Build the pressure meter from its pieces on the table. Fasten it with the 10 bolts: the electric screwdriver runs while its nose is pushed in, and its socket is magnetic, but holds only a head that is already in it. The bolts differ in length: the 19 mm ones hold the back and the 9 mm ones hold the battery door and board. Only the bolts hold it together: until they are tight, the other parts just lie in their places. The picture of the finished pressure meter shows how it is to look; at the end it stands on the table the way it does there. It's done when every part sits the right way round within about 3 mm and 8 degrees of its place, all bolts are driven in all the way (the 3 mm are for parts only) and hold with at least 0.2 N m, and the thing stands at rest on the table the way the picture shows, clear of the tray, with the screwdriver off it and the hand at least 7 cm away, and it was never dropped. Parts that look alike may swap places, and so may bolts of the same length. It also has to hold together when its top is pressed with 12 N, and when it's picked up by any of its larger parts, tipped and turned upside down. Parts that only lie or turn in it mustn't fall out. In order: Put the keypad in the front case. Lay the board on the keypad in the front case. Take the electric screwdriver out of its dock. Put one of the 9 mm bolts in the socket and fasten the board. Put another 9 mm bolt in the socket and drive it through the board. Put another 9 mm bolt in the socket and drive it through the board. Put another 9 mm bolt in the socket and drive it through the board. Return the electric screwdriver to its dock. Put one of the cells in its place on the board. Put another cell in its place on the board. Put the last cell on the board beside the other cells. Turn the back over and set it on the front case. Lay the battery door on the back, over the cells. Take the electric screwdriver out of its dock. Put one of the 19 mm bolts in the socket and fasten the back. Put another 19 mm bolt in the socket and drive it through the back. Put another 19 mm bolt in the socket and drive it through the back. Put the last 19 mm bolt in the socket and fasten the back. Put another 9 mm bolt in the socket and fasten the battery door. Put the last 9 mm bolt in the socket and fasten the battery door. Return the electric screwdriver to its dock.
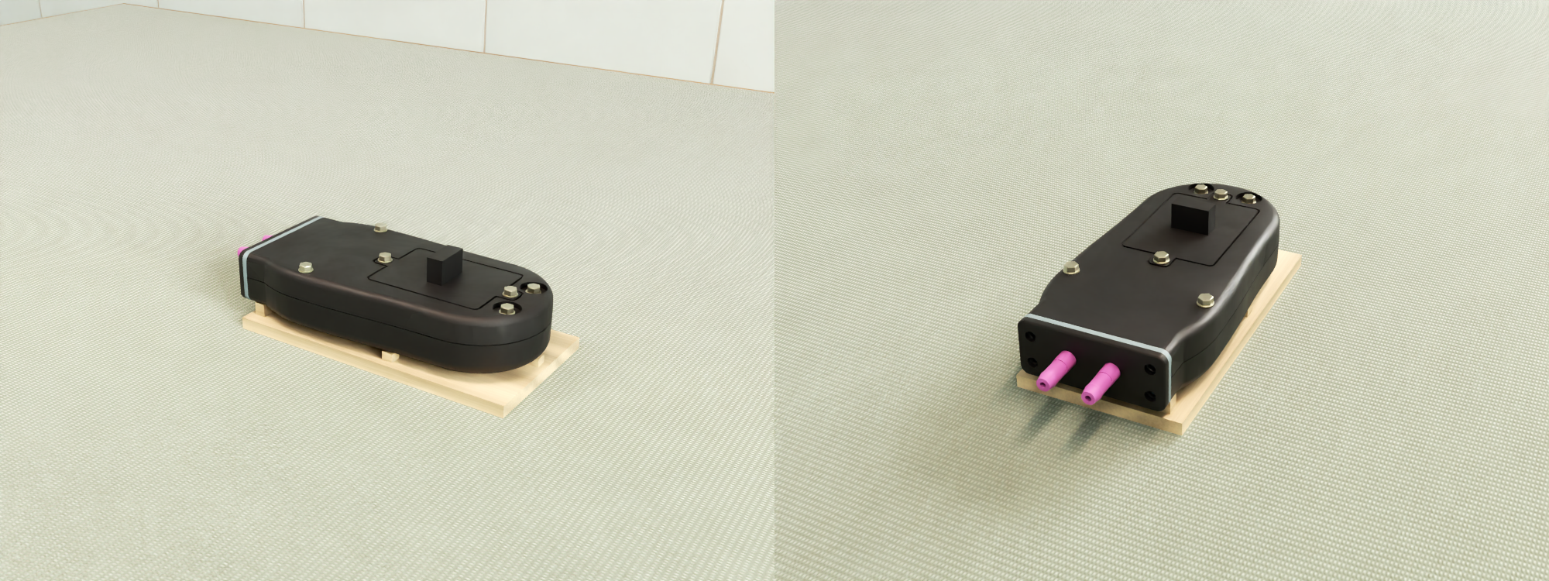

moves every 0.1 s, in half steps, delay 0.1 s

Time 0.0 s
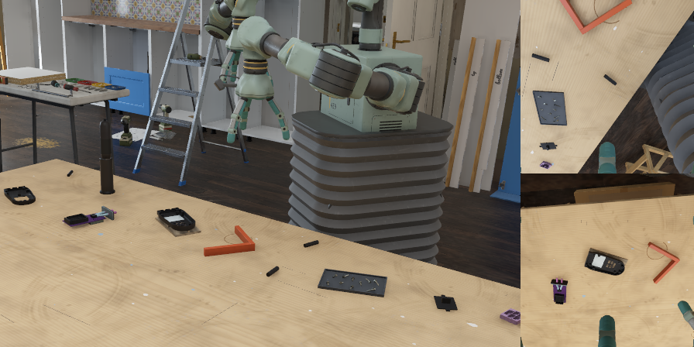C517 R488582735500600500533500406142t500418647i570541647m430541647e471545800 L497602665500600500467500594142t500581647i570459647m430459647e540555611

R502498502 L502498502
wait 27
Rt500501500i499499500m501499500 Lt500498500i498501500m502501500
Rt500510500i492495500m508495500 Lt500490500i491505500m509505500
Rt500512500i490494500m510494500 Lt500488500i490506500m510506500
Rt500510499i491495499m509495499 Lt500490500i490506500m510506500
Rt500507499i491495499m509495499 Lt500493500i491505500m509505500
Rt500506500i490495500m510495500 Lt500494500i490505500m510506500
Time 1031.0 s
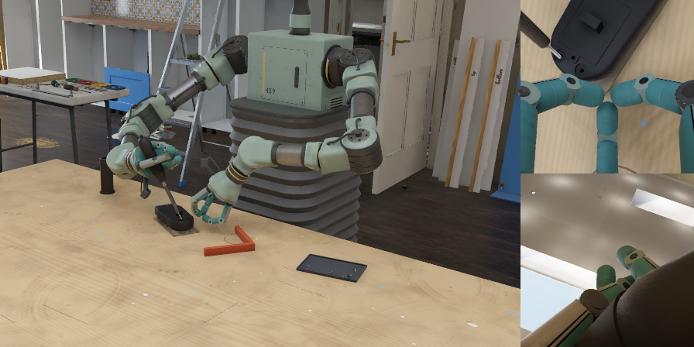C517 R445619662563472428566471569024t500527635i512512654m486507655e412619774 L463665681442580513504487599007t500512633i510494633m490494633e564607651

Rt502508493i501498501m497498501
Rt502508493m501496499
Rt502508493i500497500m504494498
Rt502508493m505493498
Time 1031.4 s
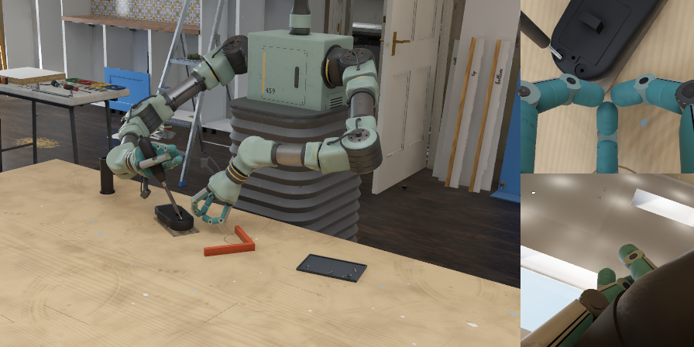C517 R445619662563472428566471569026t500527635i513513656m484509656e412619774 L463665681442580513504487599007t500512633i510494633m490494633e564607651

Rt502508493m505493498
Rt502508493m498497500
Rt502508493m497498500
Rt502508493
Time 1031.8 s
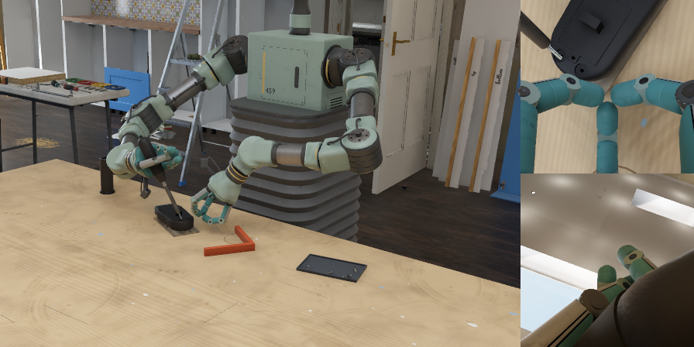C517 R445619662563472428566471569025t500527635i512512655m485508656e412619774 L463665681442580513505487599007t500512633i510494633m490494633e564607651

Rt502508493m503494498
Rt502508493m498496499
Rt502508493m497497499
Rt502508493m496498499
Rt502508493m496497498
Rt502508493m502494496
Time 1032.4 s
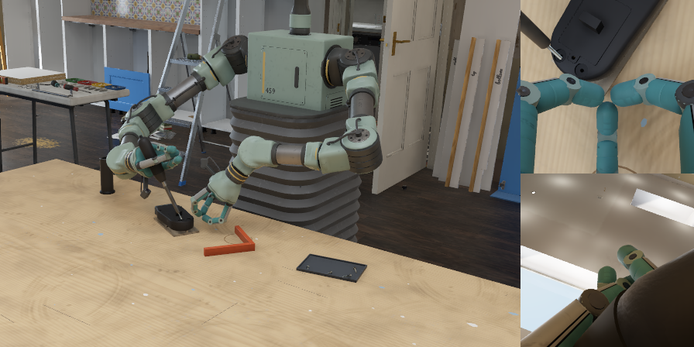C517 R445619662563472428566471569026t500527635i512512655m484509656e412619774 L463665681442580513504487599007t500512633i510494633m490494633e564607651

Rt502508493i501497500m499495497
Rt502508493m497497498
Rt502508493m494500500
Rt502508493m496499500
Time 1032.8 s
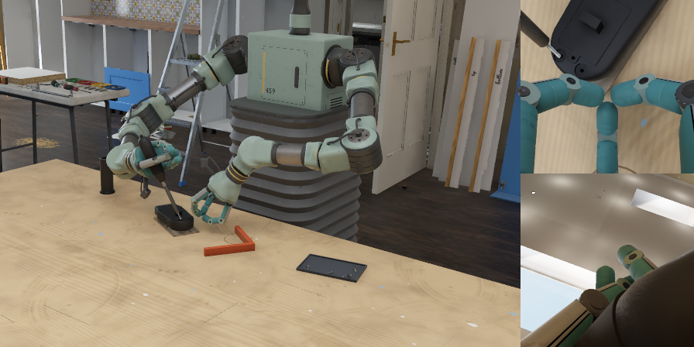C517 R445619662563472428566471569025t500527635i513512655m485506653e412619774 L463665681442580513504487599007t500512633i510494633m490494633e564607651

Rt502508493m497499501
Rt502508493m498499501
Rt502508493m499499501
Rt502508493
Rt502508493m500499501
Rt502508493
